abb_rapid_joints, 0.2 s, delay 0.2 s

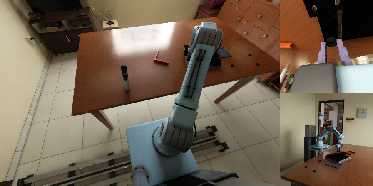R joints 34 54 -2 62 -21 78 -39, 591 -383 68, -3 1 -100, -33 -94 0, 25. Torso joints 411. Base. Camera 8 168 625, 52 -13 -84, -24 -97 0
MoveAbsJ [34.4,54.4,-2.5,61.7,-20.5,77.6,-39.0], vmax, fine, tool0;
g_MoveTo 25.3;
Set_torso [411.4];
Set_base [0.0,0.0,0.0];

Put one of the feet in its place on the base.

MoveAbsJ [34.5,54.8,-2.4,61.8,-20.3,76.9,-38.8], vmax, fine, tool0;
g_MoveTo 0.0;
